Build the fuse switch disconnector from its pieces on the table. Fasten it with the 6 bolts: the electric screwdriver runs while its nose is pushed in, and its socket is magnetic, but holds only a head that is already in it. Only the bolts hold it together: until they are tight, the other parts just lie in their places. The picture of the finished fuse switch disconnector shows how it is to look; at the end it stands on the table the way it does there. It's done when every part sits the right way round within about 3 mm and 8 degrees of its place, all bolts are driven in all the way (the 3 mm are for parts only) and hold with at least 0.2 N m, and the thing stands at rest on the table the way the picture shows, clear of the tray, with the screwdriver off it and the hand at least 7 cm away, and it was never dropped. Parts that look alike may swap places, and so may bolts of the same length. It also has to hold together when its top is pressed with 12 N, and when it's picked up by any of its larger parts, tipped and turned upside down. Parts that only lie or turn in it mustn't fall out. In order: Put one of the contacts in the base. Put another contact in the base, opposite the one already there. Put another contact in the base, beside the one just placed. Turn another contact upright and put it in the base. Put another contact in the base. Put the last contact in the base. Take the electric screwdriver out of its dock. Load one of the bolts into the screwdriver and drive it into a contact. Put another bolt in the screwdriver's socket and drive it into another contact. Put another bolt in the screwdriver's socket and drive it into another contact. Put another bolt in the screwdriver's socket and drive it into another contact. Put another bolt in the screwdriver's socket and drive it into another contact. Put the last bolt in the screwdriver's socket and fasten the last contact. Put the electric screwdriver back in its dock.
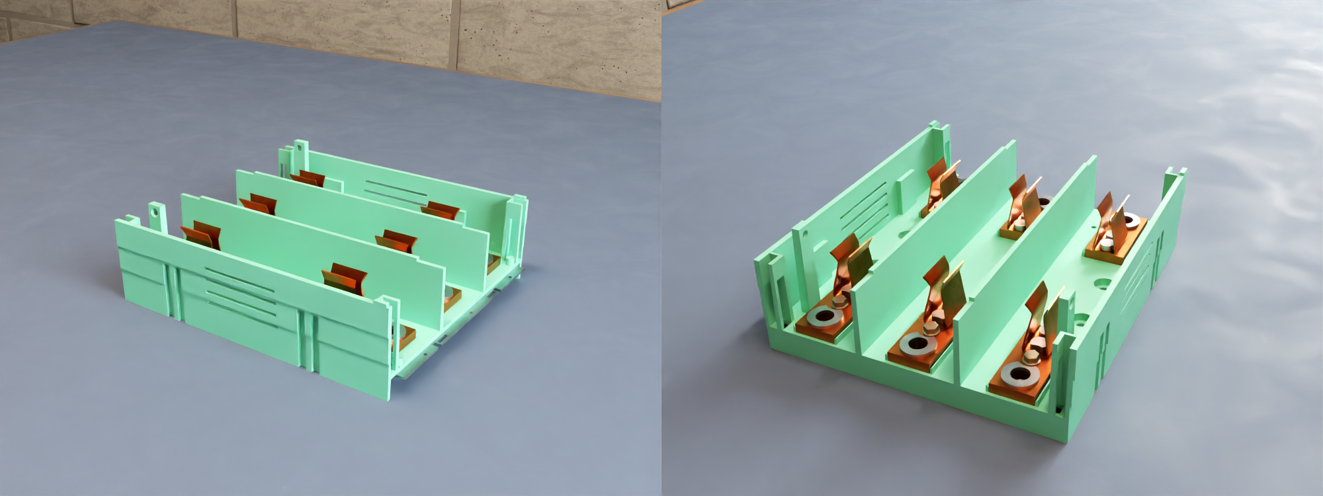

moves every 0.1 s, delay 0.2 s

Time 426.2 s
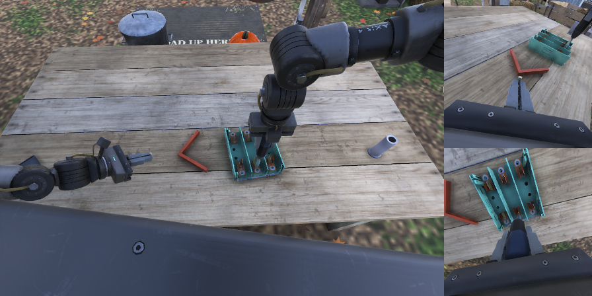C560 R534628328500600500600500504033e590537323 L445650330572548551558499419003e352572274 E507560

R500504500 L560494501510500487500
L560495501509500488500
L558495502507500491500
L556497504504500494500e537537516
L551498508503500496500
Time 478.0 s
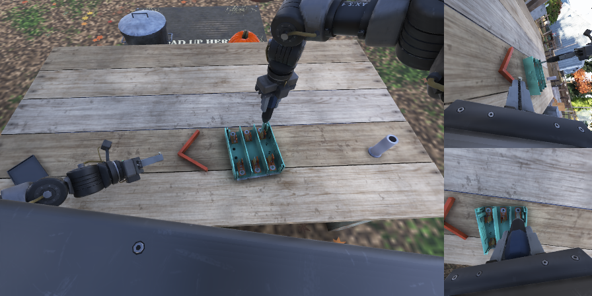C560 R542628365500600500592500539033e582537325 L453648328575539554562429466003e357593253 E507560

L525497503522508508500
L525498503522508508500
L524499502521507508500
L526499502520506507500
L528498502519506507500
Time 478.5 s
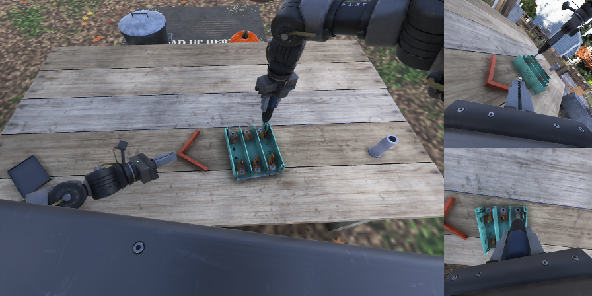C560 R542628365500600500592500539033e582537325 L465647329578530555563456436003e364603253 E507560

L528497502519505507500
L530496503519505507500
L540498505518504507500
L547499509516504506500
L545501513511502504500
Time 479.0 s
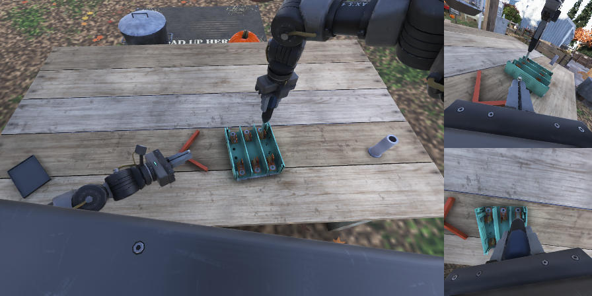C560 R542628365500600500592500539033e582537325 L476646330580522556560484422003e372613254 E507560

L534502514505501502500
L522503511
L512503508
L505502504
L502501502
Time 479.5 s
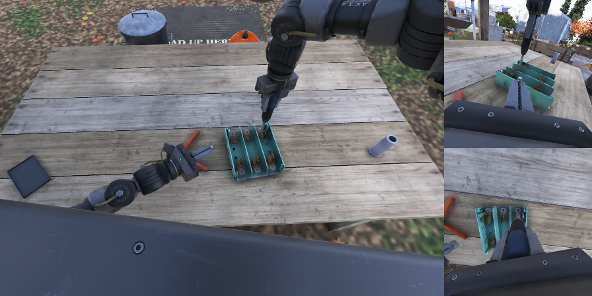C560 R542628365500600500592500539033e582537325 L494646335580517557558500418003e387624260 E507560

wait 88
R501501500
R501496499
R501484499
R501471500e500475497
R500460500
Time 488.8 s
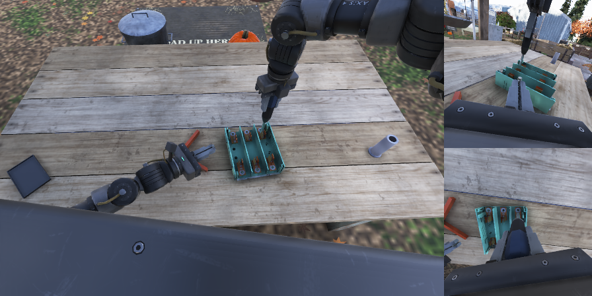C560 R542627365500600500592500539033e583536324 L496646336580518557558500418003e389625260 E507560

R497461498e497469495
R489469493
R480474489e489475495
R468479482e483476496
R459480475
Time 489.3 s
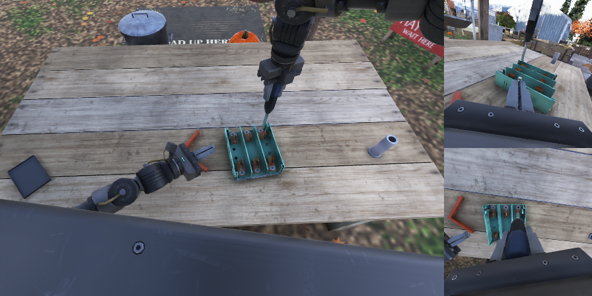C560 R541613364500600500592500539033e582525323 L496647336580518557558500418003e389625260 E507560

R454483471
R453487470e474489498
R454489470e469484495
R453488470
R455488469
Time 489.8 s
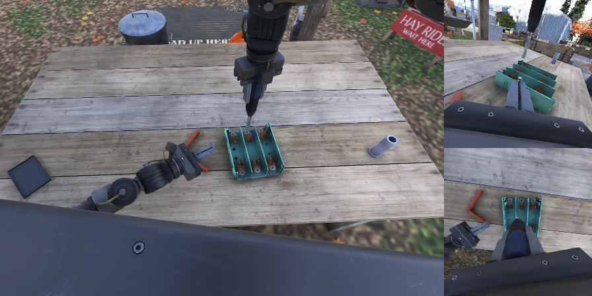C560 R523605352501600500592499539033e572517321 L496647336580518557558500418003e389625260 E507560

R457488470
R464490475
R471491481
R479493487
R486495491
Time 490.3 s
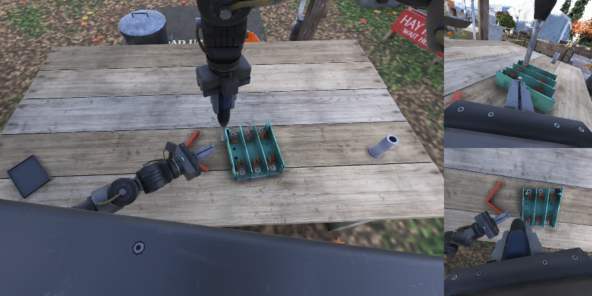C560 R502600338501600500592499539033e557512319 L496646336580518557558500418003e389625260 E507560

R492497494
hold
hold
hold
hold
